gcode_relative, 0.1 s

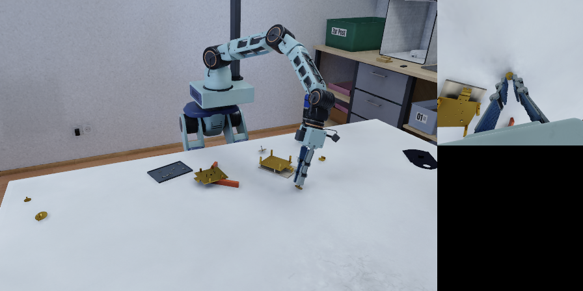R 705 51 38, 18 -32 -93, 95 -19 25, 15. Base. Camera 1588 -572 663, -85 31 -43, 35 94 -1

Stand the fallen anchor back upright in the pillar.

G91 G1 X-0.8 Y1.4 Z5.1
